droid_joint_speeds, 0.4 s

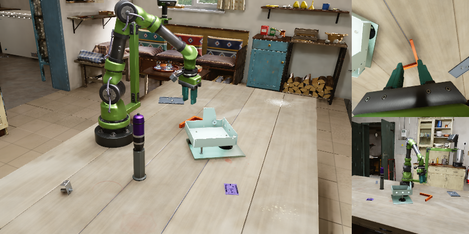R joints -17 7 27 120 -10 56 -45, 239 252 903, -1 15 -99, -94 33 6, 37. Camera 668 -895 1361, -36 84 -41, 91 41 4

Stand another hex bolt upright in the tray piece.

[-0.51, 0.38, 0.15, -0.20, -0.25, -0.30, 0.65, 0.63]
